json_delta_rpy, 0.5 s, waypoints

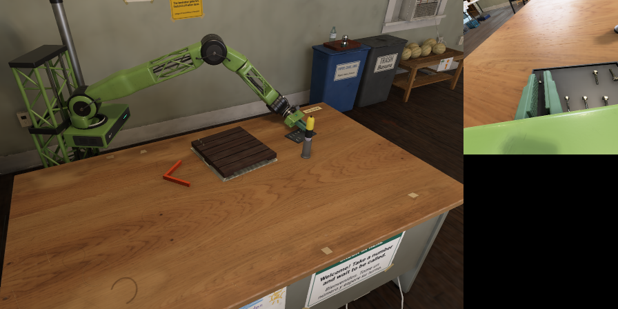R 1206 103 13, 76 -52 -39, -57 -82 0, 13. Base. Camera 927 -1422 876, -8 83 -56, 100 9 -1

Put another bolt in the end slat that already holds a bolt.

{"arm": {"position": {"x": -0.8, "y": 0.5, "z": -4.0}, "rotation": {"roll": 0.0, "pitch": 0.0, "yaw": -0.1}}, "base": {"forward": 0.1, "left": 0.2, "turn_left": 0.0}}
